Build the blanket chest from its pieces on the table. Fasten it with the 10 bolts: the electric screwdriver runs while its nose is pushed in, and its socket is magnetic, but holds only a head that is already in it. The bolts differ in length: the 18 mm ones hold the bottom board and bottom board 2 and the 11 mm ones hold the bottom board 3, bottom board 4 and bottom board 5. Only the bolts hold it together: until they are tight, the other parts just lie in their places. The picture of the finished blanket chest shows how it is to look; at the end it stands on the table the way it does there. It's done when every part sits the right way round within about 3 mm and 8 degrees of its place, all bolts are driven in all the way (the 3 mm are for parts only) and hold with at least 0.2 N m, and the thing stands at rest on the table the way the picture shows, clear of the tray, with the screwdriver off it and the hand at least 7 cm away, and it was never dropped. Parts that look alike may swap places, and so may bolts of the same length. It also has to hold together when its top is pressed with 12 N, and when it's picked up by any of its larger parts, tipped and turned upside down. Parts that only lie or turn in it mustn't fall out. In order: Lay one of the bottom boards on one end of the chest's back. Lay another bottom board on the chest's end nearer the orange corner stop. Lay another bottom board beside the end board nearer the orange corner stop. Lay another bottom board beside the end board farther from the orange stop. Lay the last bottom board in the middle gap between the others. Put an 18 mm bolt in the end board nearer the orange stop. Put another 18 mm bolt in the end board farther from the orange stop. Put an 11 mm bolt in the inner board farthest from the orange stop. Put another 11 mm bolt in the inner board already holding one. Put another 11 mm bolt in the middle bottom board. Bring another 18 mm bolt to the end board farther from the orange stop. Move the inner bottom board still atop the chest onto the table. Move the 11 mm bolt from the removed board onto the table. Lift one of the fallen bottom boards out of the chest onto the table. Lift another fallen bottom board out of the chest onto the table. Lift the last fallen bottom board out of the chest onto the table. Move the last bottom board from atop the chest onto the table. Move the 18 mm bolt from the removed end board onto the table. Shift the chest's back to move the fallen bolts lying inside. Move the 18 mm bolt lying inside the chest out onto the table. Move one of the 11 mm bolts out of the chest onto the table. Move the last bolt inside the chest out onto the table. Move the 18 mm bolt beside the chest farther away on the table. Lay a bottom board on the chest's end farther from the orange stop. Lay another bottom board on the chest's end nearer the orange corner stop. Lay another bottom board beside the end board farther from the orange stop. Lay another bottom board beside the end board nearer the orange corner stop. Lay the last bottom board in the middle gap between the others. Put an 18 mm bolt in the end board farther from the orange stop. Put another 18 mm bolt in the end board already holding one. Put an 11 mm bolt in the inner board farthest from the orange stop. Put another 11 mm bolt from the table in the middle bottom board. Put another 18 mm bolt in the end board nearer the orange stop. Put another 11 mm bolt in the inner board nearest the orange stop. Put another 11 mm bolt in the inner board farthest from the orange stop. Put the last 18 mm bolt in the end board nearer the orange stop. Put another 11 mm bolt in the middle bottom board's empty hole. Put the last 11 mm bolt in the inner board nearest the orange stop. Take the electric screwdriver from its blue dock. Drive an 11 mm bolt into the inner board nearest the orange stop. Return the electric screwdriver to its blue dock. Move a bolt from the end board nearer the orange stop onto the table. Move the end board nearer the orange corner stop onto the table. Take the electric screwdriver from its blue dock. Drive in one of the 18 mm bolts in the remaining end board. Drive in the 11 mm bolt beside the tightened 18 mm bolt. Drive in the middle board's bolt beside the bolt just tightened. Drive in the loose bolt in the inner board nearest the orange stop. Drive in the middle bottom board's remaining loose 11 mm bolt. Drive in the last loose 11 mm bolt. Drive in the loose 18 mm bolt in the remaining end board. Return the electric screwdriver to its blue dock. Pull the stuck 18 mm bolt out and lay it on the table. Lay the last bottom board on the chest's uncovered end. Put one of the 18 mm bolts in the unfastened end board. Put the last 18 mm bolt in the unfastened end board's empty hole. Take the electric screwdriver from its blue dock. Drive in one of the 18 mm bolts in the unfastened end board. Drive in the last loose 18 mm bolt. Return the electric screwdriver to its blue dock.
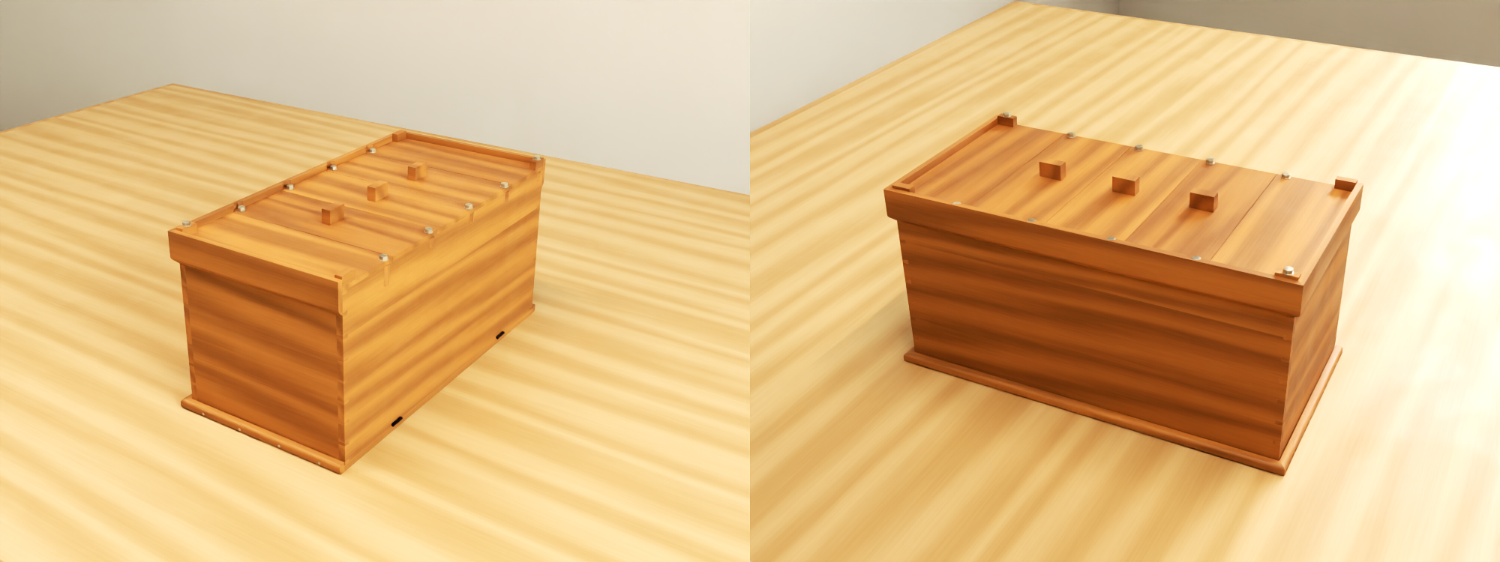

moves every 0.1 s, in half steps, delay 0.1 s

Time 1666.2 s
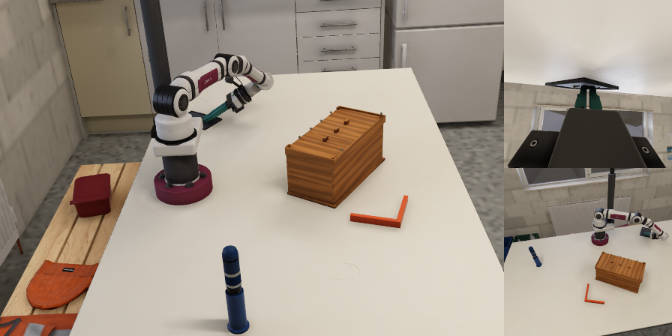C529 R439742770413549492509500400005

R500500500500500498507
R502494500500500500517
R506488502500500500500
R508482502
R508482502
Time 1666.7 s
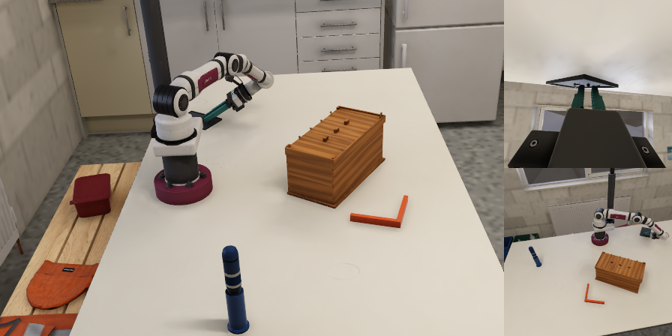C529 R440740770414550492509500400020

R506486502
R504492502
hold
hold
hold
hold
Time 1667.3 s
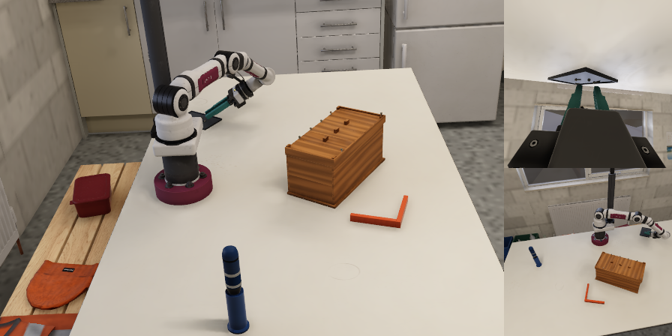C529 R441737770414550492509500400022

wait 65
R498500498500500500489
R496502498
R494504498
R492508498500502500500
R492512498
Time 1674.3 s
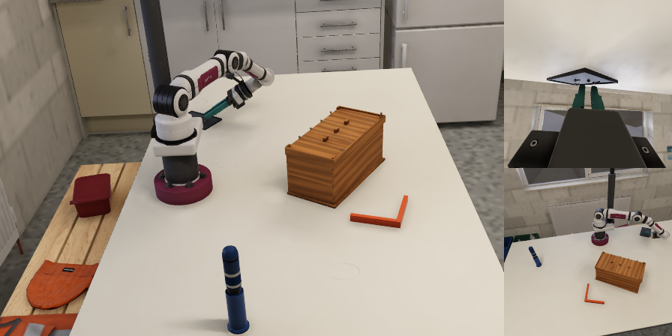C529 R440738770414550492509500400011

R494512498
R494512498
R496510498
R498508498
R500506500
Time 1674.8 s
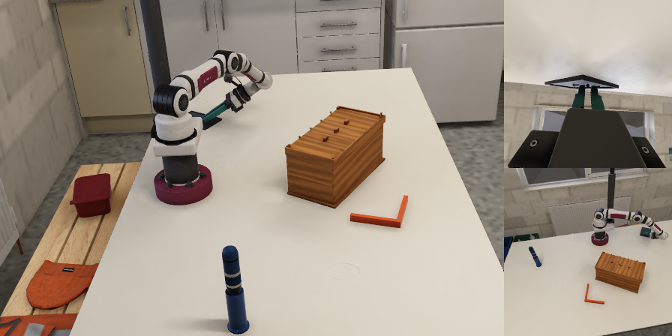C529 R438741769414550493508500400011

R500504500
hold
R500502500500502500489
hold
hold
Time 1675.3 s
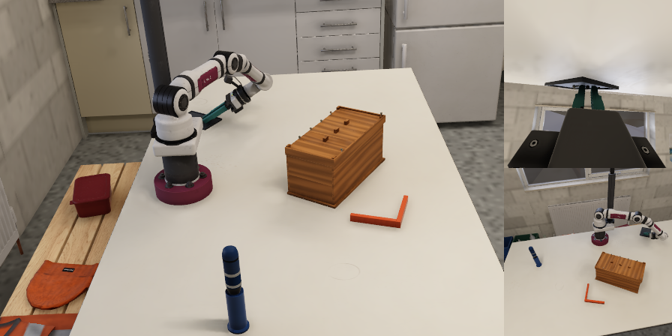C529 R438742769413549494508500400007

hold
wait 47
R502498498
R504490498502500498500
R512476495504504494500
R524466491505508490500
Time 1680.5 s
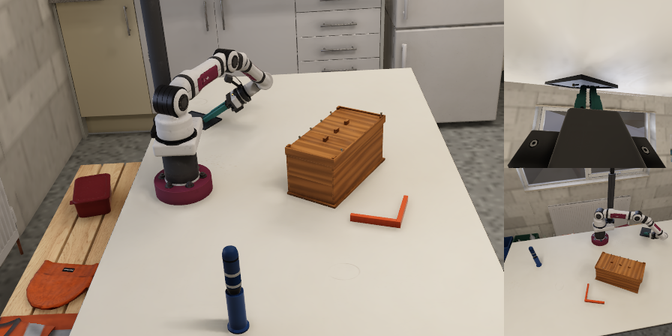C529 R439740769414550494507501400006

R541460476507512484500
R554456463511516477500
R568454452511518473500
R575456446508518471500
R581458444506518472500
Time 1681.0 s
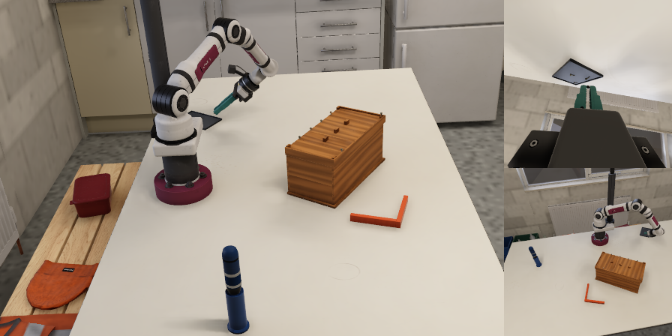C529 R452730761425565512493510401006

R583458443505516474500
R583458441503514476500
R581460440501514476500
R581460436501514476500
R582460433499512476500
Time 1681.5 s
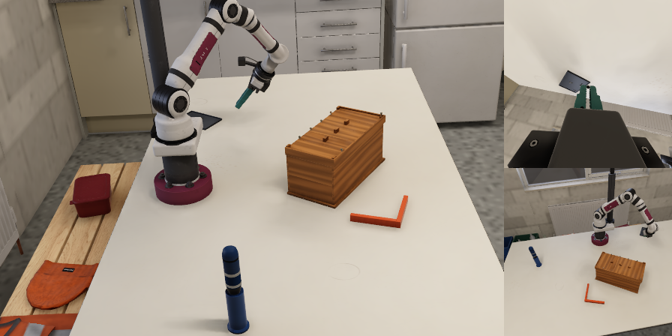C529 R473719746444579526481518404006

R584460433497512478500
R584462433497512478500
R587464435495512478500
R589468435495512478500
R587468435493512478500
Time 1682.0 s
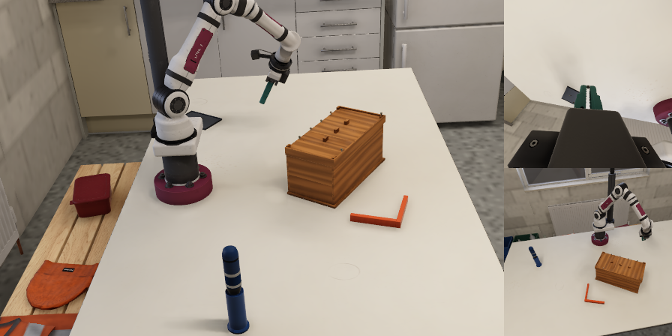C529 R495709729464588530474521406006

R585466435493512478500
R585464435491512478500
R584466433491514478500
R588470431489514479500
R590474429489512479500
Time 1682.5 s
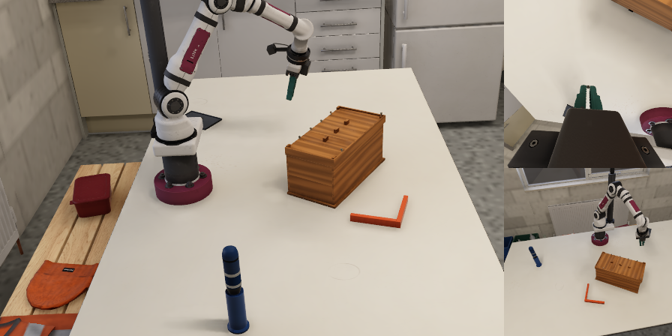C529 R516701712484595528467522408006

R592478429487512479500
R592480431485514479500
R592484431485514479500
R592488429483514479500
R592492427481516479500
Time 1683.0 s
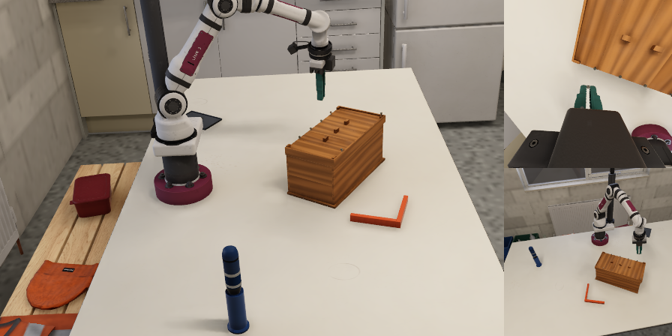C529 R540696694503598518460518410006

R596498425477518479500
R596504425475518479500
R592512425473518479500
R579522434471518482500
R563532446473516483500
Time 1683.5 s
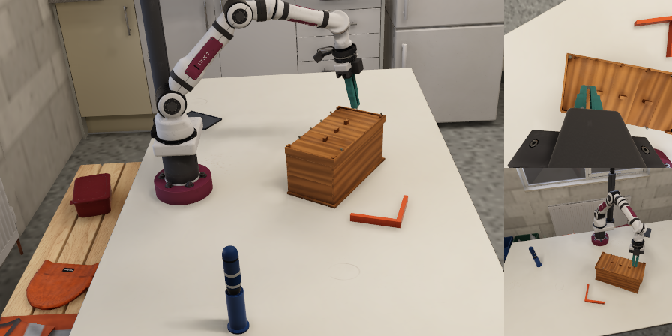C529 R563697675520598496449507415006

R542534464479512487500
R525530479488508493500
R511522489494504496500
R504514496
R500506498
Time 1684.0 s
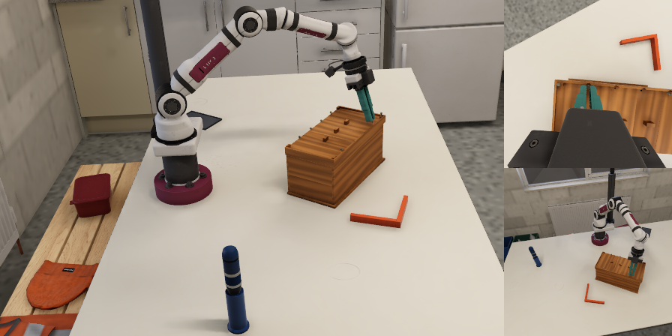C529 R571704668526595482442500418006

hold
hold
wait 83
R500502500498500500500
R500504500496500500500
R502504500494500502500
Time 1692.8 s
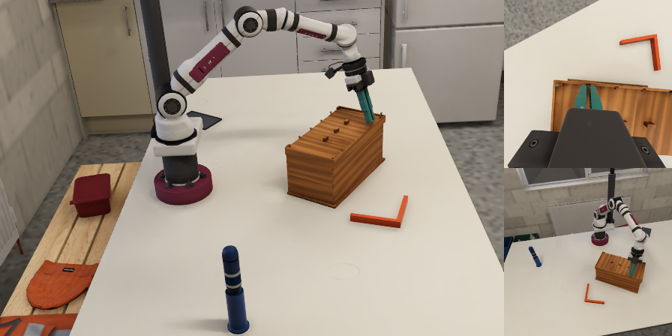C529 R571705668526595481442499418006

R502506500494500502500
R502508500
R500508500498500500500
R500506498
hold
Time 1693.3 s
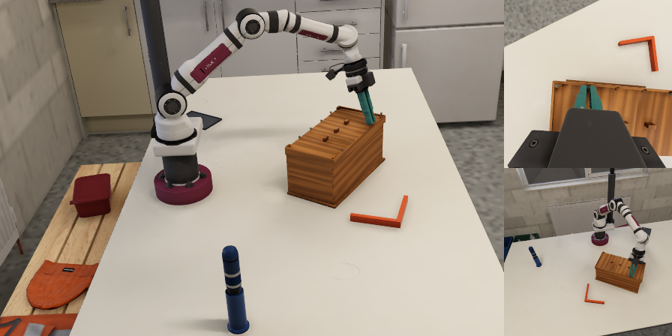C529 R571706668525594478442496418006

hold
hold
hold
hold
hold
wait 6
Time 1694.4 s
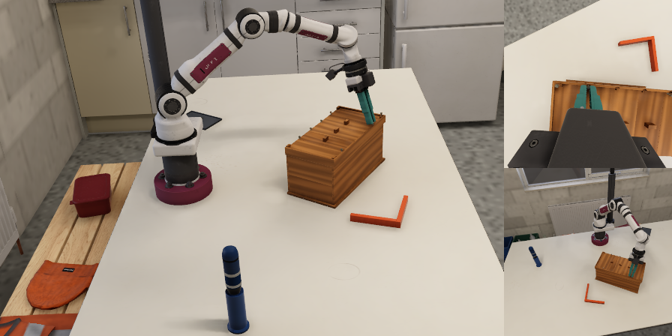C529 R571706668525594478442496418006

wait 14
R500504500
hold
R500502502
hold
R498502500
hold
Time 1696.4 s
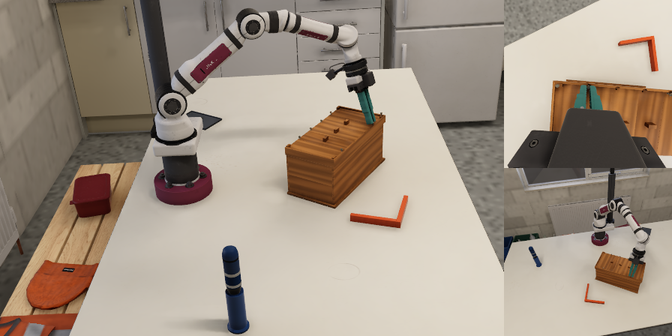C529 R571706668525594478442496419006

R500502498
hold
hold
hold
hold
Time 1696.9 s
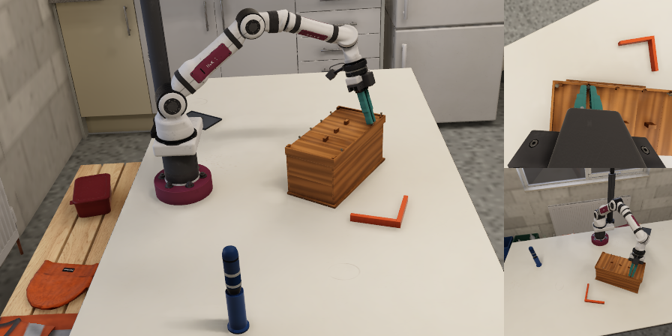C529 R571706668525594478442496418006

R500504500
hold
R500506500
hold
hold
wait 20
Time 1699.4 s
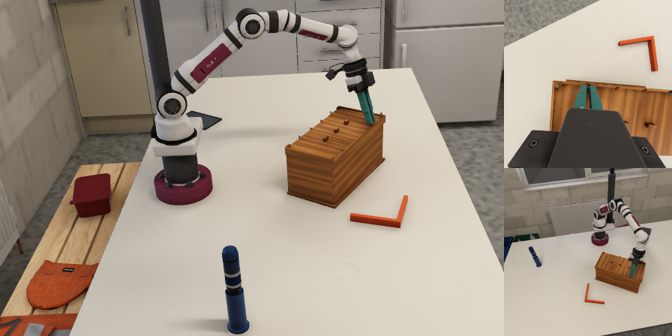C529 R571706668525594478442496419006

hold
hold
hold
R500504498
hold
R500502498
hold
hold
hold
R500502500
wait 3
R500504500
R500506502
R500508502
hold
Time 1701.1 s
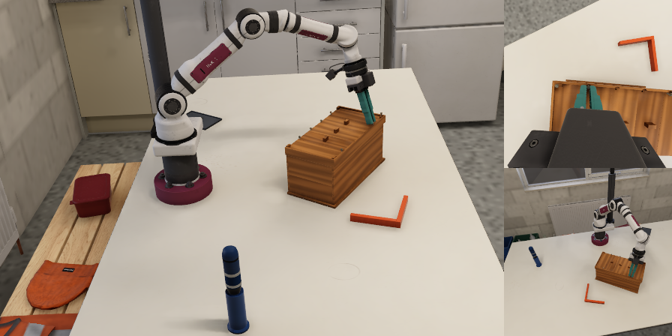C529 R571706668525594478442496419006

hold
hold
hold
hold
hold
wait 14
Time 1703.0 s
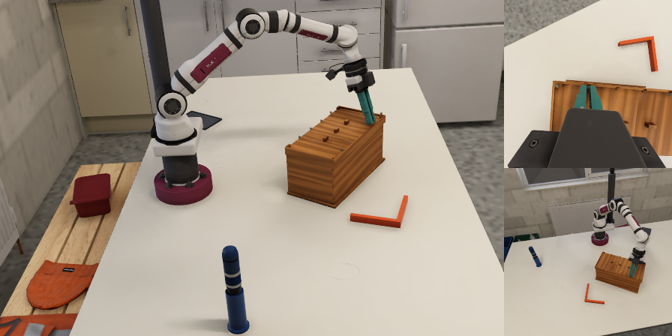C529 R571706668525594477442496419006

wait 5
R500506500
R500504500
R498500500
R498498500
R500494500
R502492498
hold
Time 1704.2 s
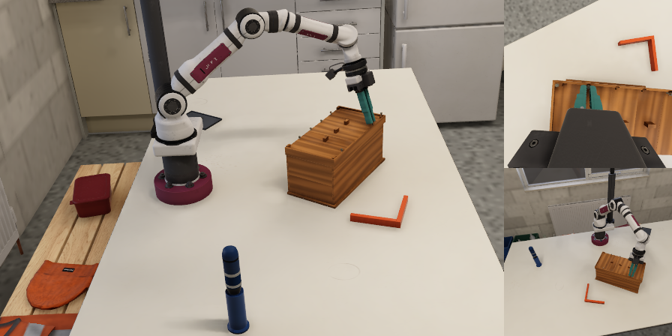C529 R571706668525594478442496418006

R500498500
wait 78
R500502498
R498504498
R498506500
R498506500
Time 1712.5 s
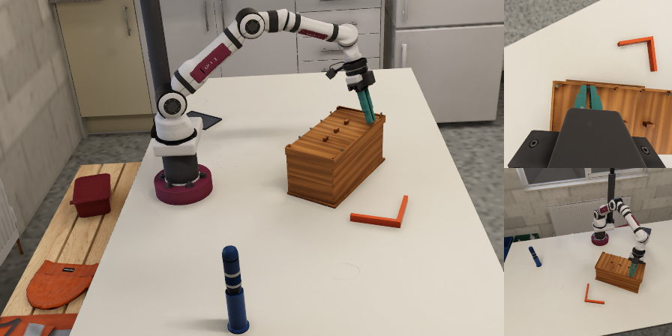C529 R571705668525594478442496418006

R500506500
R500506500
hold
R500502500
hold
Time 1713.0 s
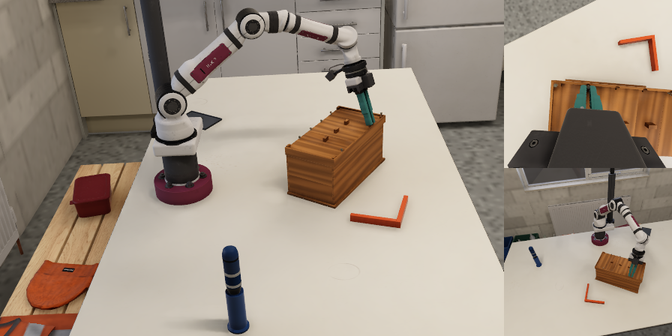C529 R571707668525594478442496419006

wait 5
R500500500500500500508
hold
R500500500500500500515
R500500500500500500506
hold
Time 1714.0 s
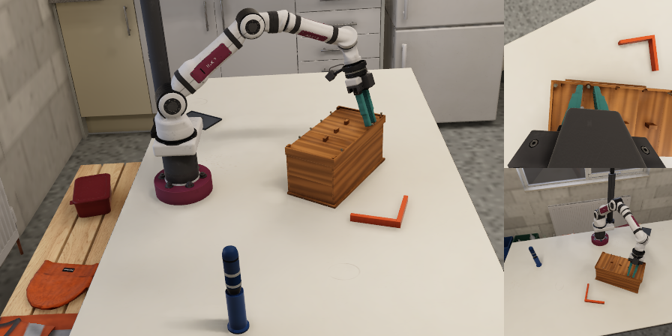C529 R571707668525594478442496419021

hold
hold
hold
hold
R500498500
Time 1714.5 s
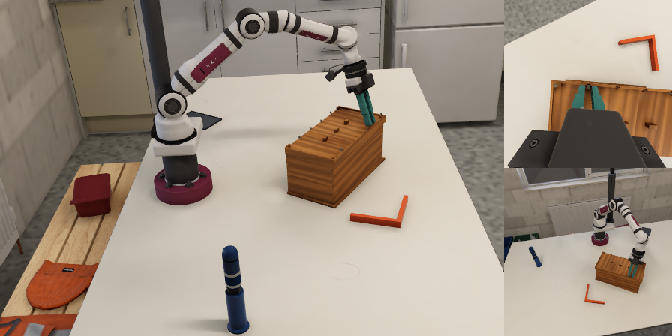C529 R571707668525594478442496419012

R500492500
R502486500
R502484500
R500484500
R500486500
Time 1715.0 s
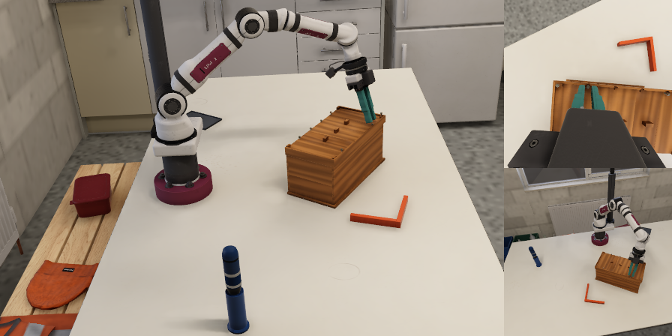C529 R571704668525594478442496419012

R500492500
hold
hold
R500500500
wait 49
R498498500500498500510
R494494502498494502500
R486490509496486506500
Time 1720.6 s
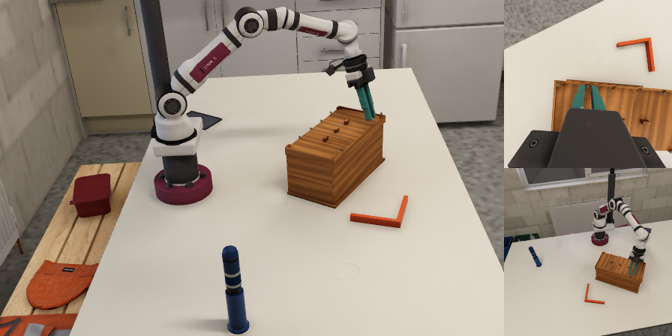C529 R571702668525594478443496418015

R473486518493474510500
R459482526491462513500
R446482539487452517500
R436486546485448519500
R427494552485446519500
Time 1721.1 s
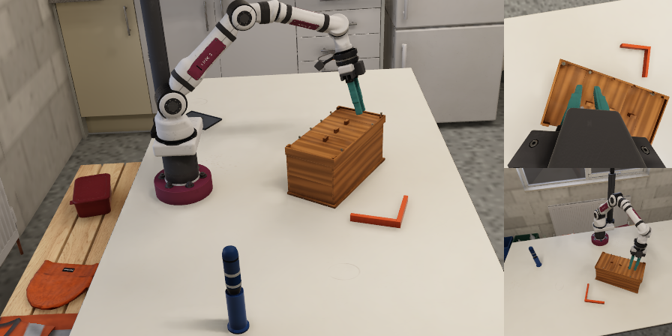C529 R563699673522595477467486407022

R419502554485446519500
R417506559485446519500
R417510561485448519500
R415514561485450519500
R413516561485452519500
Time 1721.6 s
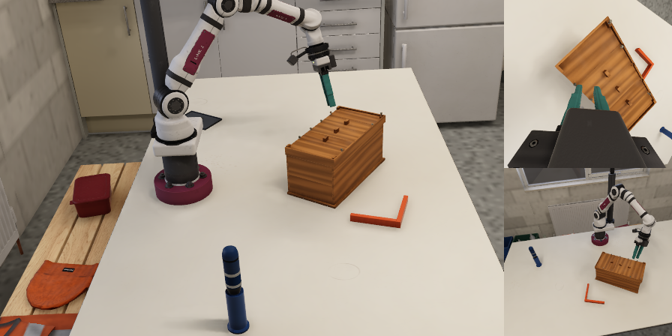C529 R542699687520594474517471406022

R411518561487454517500
R409520561487456517500
R409524559487456517500
R411526559487456515500
R413526561487458515500
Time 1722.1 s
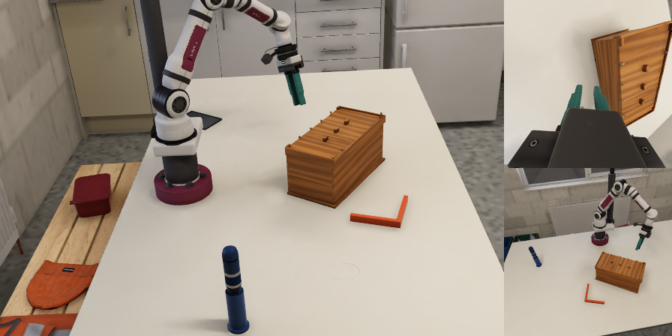C529 R520703702519593469557464426022

R413528563487460515500
R413532563487460515500
R413534561487458515500
R413532559487460515500
R413532559485460513500
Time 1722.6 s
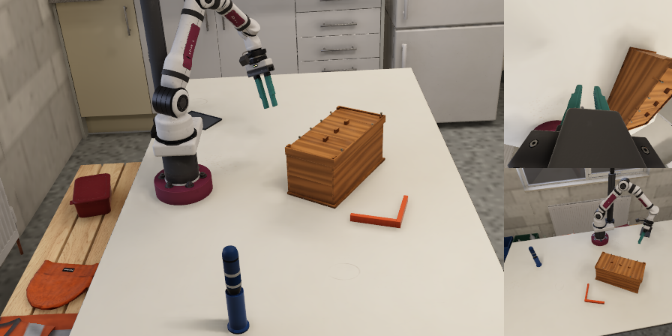C529 R498711718521591465583464458022

R415534561485460513500
R417536563485458515500
R417538563485458515500
R413540563485458513500
R413538563485458513500
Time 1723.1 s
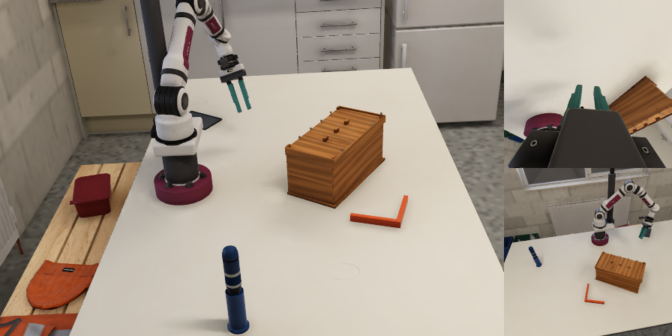C529 R476719733526588460595470497022

R415536565483456513500
R419536562481454513500
R421538560481452515500
R425536558479452515500
R429534558479450513500
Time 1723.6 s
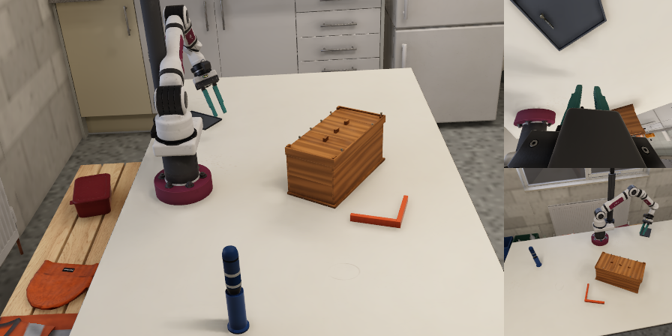C529 R455728749534583456591484539022

R431532554477448513500
R433528550477450511500
R442522543478454509500
R456518536482462509500
R473512525486472507500
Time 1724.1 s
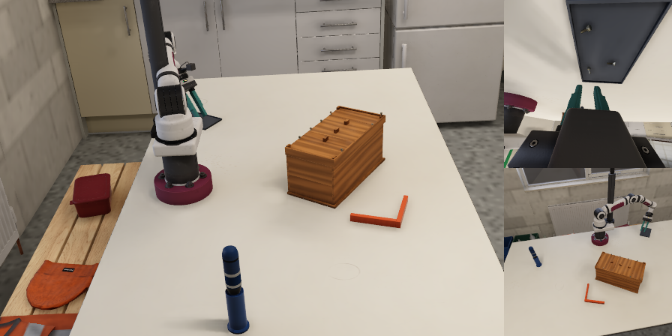C529 R438735762545577456565505576022

R485508515492484504500
R492504506
R498502502500498500500
hold
hold
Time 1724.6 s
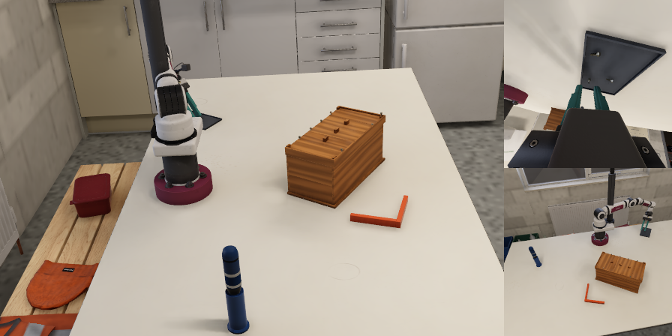C529 R434737766549576457554512583022

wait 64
R500500500500500500488
R500502500
R502504498500498500500
R504508498
R504512498500498500500
R506514496
